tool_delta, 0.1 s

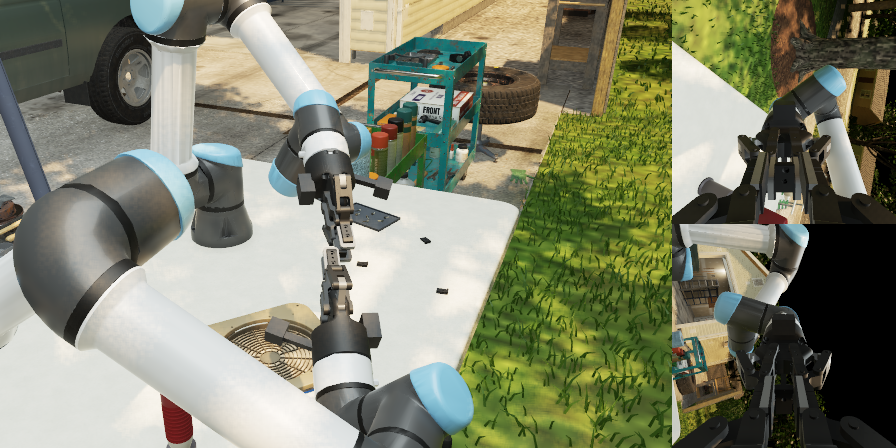R -3 456 792, -11 -44 89, 13 -89 -43, 15. L 15 437 838, 17 45 -88, 14 -89 -43, 26. Camera 732, 0 44 90, 100 -1 0

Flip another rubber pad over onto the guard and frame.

R500500500500500500486 L500500497500500500500
